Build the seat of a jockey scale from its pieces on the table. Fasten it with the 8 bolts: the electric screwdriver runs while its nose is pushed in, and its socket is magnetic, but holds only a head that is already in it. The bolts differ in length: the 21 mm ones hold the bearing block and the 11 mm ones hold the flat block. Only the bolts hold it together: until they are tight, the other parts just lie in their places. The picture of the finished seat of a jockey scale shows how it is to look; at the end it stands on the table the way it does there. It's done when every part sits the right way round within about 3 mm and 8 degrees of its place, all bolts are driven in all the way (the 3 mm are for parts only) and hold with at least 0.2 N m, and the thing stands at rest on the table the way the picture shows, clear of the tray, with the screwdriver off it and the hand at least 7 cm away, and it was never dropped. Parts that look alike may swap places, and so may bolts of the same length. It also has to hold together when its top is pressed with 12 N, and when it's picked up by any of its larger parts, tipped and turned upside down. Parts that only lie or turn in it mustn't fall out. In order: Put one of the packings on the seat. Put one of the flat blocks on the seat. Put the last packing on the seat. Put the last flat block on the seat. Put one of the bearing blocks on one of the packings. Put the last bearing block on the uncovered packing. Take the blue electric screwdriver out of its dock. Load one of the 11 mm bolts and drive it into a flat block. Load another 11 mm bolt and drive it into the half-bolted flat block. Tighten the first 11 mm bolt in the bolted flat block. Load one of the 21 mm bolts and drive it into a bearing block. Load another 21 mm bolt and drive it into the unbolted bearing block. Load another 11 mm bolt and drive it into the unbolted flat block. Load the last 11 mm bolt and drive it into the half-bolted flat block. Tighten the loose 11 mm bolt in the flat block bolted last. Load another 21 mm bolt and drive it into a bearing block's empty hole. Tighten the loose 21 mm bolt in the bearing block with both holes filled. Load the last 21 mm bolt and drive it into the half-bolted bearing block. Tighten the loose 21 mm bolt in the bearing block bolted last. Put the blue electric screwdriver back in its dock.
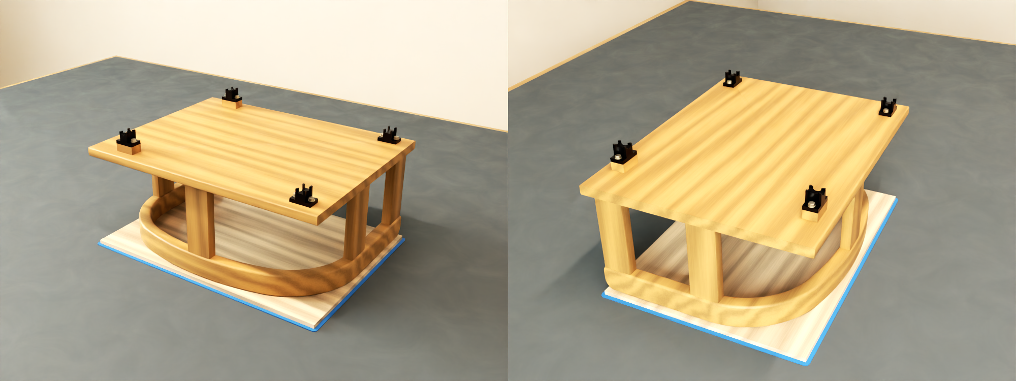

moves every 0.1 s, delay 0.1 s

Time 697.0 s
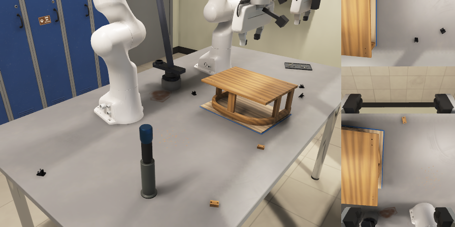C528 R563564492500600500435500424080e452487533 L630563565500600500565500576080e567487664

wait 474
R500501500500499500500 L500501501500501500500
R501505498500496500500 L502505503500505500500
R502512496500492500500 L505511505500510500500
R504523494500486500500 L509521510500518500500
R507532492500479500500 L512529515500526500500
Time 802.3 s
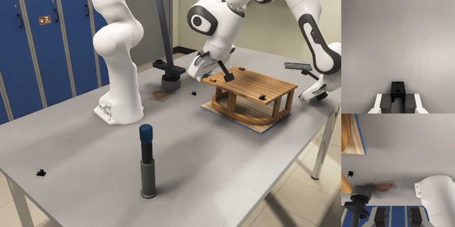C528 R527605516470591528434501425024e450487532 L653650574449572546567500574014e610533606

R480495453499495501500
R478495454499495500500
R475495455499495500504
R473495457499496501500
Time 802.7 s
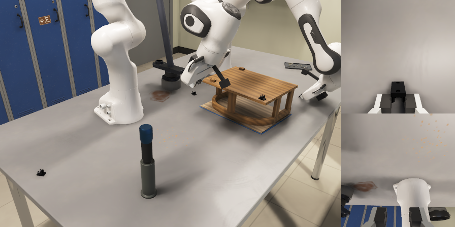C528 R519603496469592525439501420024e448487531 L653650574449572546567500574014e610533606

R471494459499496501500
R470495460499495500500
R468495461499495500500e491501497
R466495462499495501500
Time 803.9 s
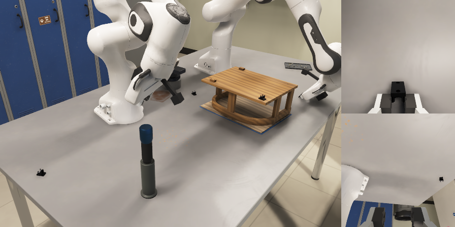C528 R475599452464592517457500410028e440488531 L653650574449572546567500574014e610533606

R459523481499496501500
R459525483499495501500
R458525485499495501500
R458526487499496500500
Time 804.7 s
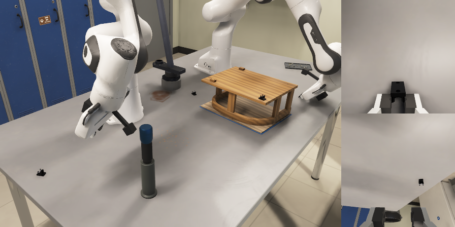C528 R440618440461591513469500405028e446488517 L653650574449572546567500574014e610533606

R455526497500496501500
R456526498499496500500
R456526499499495500500
R456526498500495501500
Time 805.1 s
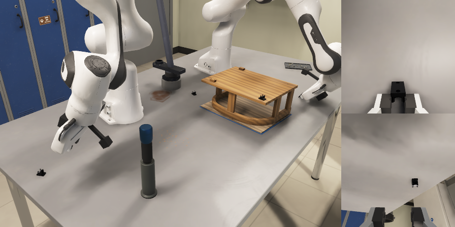C528 R422629439460591511475500403028e450491504 L653650574449572546567500574014e610533606

R459524496500496501500
R464521493499497501500
R472515492499497500500
R482510493
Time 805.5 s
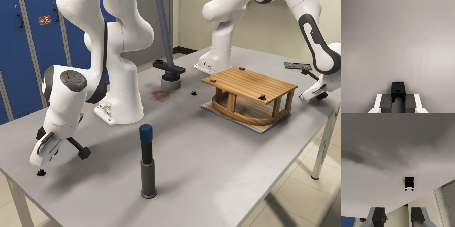C528 R405639437459591509480500402028e452498489 L653650574449572546567500574014e610533606

R490506495
R496503498
hold
hold
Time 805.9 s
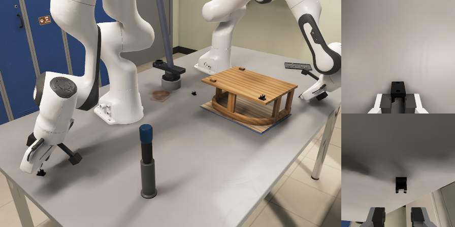C528 R399642435459591508482500402028e451502484 L653650574449572546567500574014e610533606

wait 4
L500499500
L500496500
L499491500498501501500
L496485498493503503500
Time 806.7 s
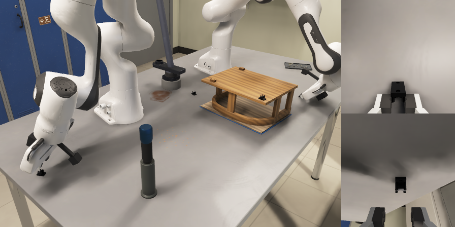C528 R400642435459591508482500402028e451502484 L653649574449572546567500574014e610533606

L492480495486505506500
L486477490478507509500
L482476488471510511500e495469522
L479476487465512512500
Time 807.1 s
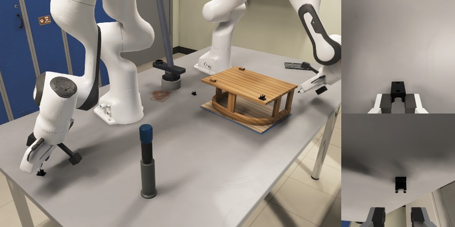C528 R400642435459591508482500402028e451502484 L649642572445575536572520567014e609524612

L478476486463512511500
L478476486462512509500
L478476486461512507500
L479476486460511506500
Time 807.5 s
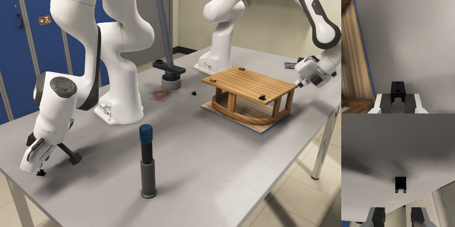C528 R399642435459591508482500402028e451502484 L640632566437577507575559531014e607512623

L478476486460511504500
L478476486460510502500
L478475485460510501500
L478475485460509499500
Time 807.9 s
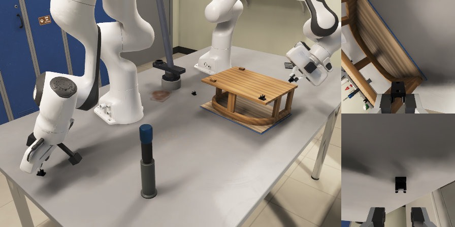C528 R400642435459591508482500402028e451502484 L631622560431568476572566480014e604504632

L477475485459507497500
L478479486459506496500
L479485487461505495500
L481492488465503495500
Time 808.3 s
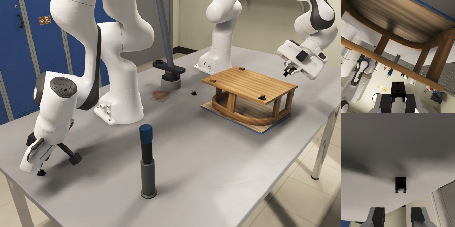C528 R400642435459591508482500402028e451502484 L621612554428549450569538438014e601500638

L485498490470501496500
L490503493479500498500
L494505496488500499500e505505493
L497503499495500499500
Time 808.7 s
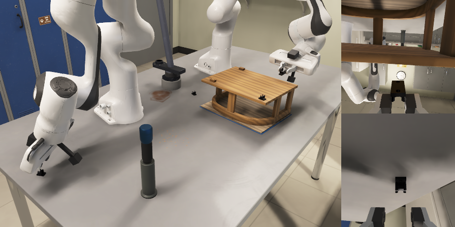C528 R400642435459591508482500402028e451502484 L615610550429529436568503427014e603501638

L499501500
hold
hold
hold
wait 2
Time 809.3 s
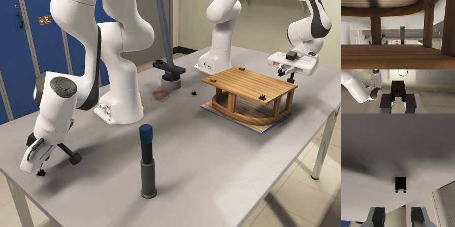C528 R400642435459591508482500402028e451502484 L614611549429526434568500427014e603501637

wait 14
L498502498499500501500
L497504496498500502500
L494507495498500502500
L494508494498499502500
L495508496
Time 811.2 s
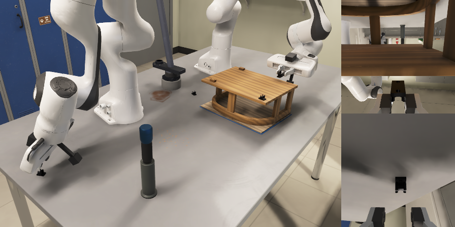C528 R400642435459591508482500402028e451502484 L613613548429524434568499427014e604503635

L498506498499499501500
L500504499
L500504500
hold
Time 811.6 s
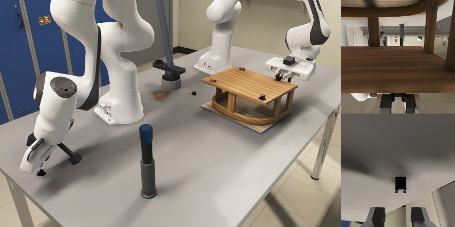C528 R400642435459591508482500402028e451502484 L611615547429521433569500427014e606505634

hold
L500501500
hold
hold
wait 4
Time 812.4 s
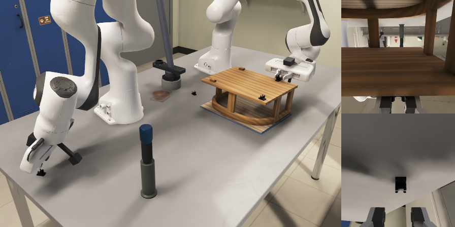C528 R400642435459591508482500402028e451502484 L611616547429521433569499427014e607505633

hold
hold
hold
hold
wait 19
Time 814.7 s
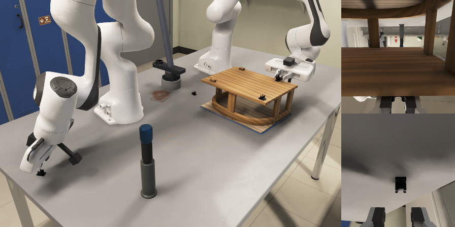C528 R400642435459591508482500402028e451502484 L611616547429521433569499427014e607505633

hold
hold
hold
L500500500500500500515
L500500500500500500510
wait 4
L501499501
L503496503
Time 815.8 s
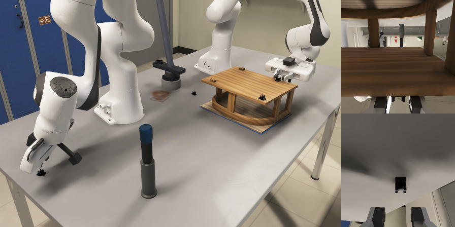C528 R400642435459591508482500402028e451502484 L611616547429521433569499427024e607505633

L505494505
L507490507501500499500
L508487508503500497500
L506483506508500492500
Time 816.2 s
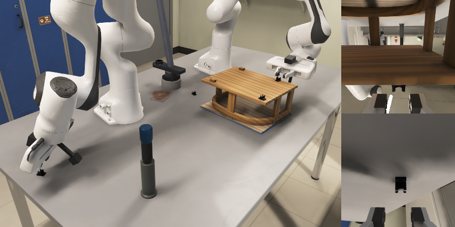C528 R400642435459591508482500402028e451502484 L613614549429522433569499427024e605503635

L503481503513501487504
L499482498519501480500
L496488496525501474500
L493492494527501471500
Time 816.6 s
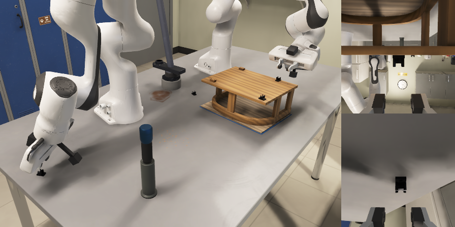C528 R399642435459591508482500402028e451502484 L615607551435546439569500427028e593495641

L494497494528500470500
L495501494526500471500
L495503493524501473500
L495506494522501475500
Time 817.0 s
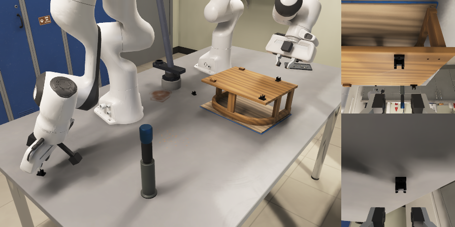C528 R400642435459591508482500402028e451502484 L613605549462586466568501427028e581491645

L495509494521501477500
L496510496518500480500
L497509498512500486500
L499505499506500491500
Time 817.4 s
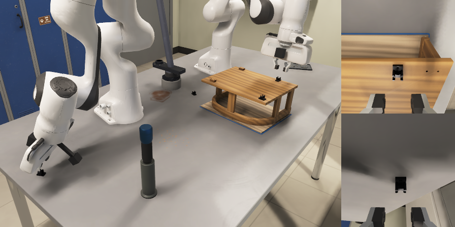C528 R400642435459591508482500402028e451502484 L611608547492600494568501427028e580492641

L499503499503501496500
L499501499
hold
hold
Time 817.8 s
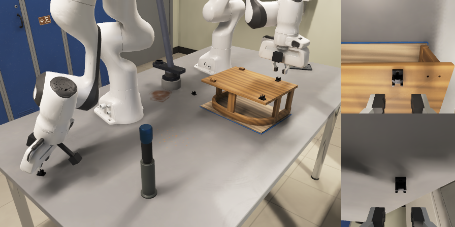C528 R400642435459591508482500402028e451502484 L611610546500600500568500426028e580493639

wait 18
L500501500
L500504500
L500509501
L500514501
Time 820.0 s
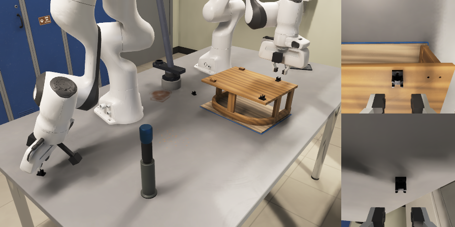C528 R400642435459591508482500402028e451502484 L611611546500600500568500426028e580493639

L499516500
L499515500
L500512500
L500508500
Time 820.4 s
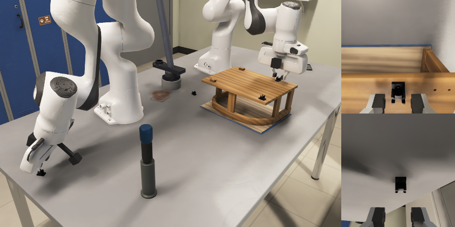C528 R400642435459591508482500402028e451502484 L610617546500600500568500426028e582495636

L500504500
L500501500
L500501500500499500472
hold
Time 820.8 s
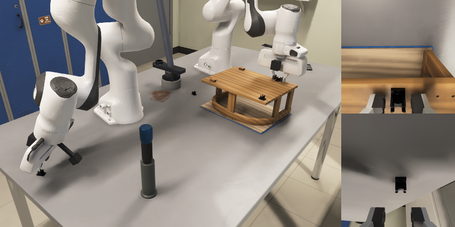C528 R400642435459591508482500402028e451502484 L610619546500600500568500426028e583495635

L500500500500500500500
hold
hold
hold
